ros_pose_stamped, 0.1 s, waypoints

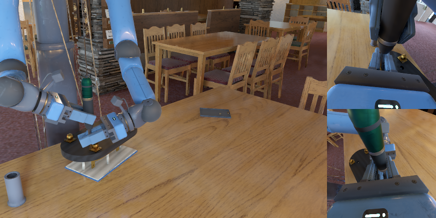R 528 -108 216, 10 88 -47, 99 -14 -4, 30. L 522 -126 139, -20 -93 -30, -98 20 4, 14. Base. Camera 1292 -403 573, -74 55 -38, 58 81 3
right_pose: {position: {x: 0.5283, y: -0.1079, z: 0.2158}, orientation: {x: -0.653, y: -0.554, z: -0.378, w: 0.352}}
right_gripper: {position: 0.0301}
left_pose: {position: {x: 0.5215, y: -0.1260, z: 0.1393}, orientation: {x: 0.519, y: -0.616, z: 0.364, w: 0.467}}
left_gripper: {position: 0.0138}
base: {forward: 0.0000, left: 0.0000, turn_left: 0.000}

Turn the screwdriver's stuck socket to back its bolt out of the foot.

right_pose: {position: {x: 0.5284, y: -0.1049, z: 0.2158}, orientation: {x: -0.657, y: -0.563, z: -0.372, w: 0.336}}
right_gripper: {position: 0.0000}
left_pose: {position: {x: 0.5213, y: -0.1260, z: 0.1395}, orientation: {x: 0.522, y: -0.607, z: 0.377, w: 0.465}}
left_gripper: {position: 0.0000}
base: {forward: 0.0001, left: -0.0001, turn_left: 0.000}
